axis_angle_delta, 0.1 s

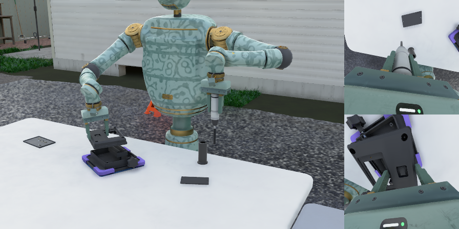R 489 -159 134, -6 5 -100, 78 -62 -8, 70. L 350 343 285, 0 0 -100, 0 -100 0, 34. Base. Camera 1796 974 742, -83 -48 -29, -50 87 -1

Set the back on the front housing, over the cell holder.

right position: 0.5 3.3 -0.9; rotation: 0.01 -0.01 1.00 8.5; gripper: 5.0
left position: 0.0 0.0 0.1; gripper: 0.0
base: 0.0 0.0 0.0
